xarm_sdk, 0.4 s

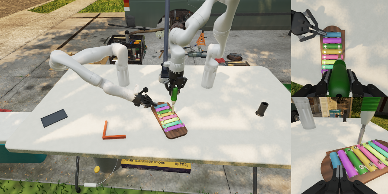R 352 -73 44, -7 89 -46, 100 8 0, 0. L 416 48 199, 0 -1 -100, -41 91 -1, 36. Camera 1209 -29 790, -78 -9 -62, -9 100 -3
right.set_servo_cartesian([351.9, -73.0, 43.6, -180.0, -62.9, 94.4])
right.set_gripper_position(0)
left.set_servo_cartesian([415.9, 48.4, 199.3, -179.7, -0.1, -155.9])
left.set_gripper_position(357)

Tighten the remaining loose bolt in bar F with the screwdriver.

right.set_servo_cartesian([352.9, -73.6, 37.9, -179.7, -62.1, 93.9])
left.set_servo_cartesian([419.5, 51.9, 200.5, -179.7, -0.1, -155.8])
left.set_gripper_position(260)
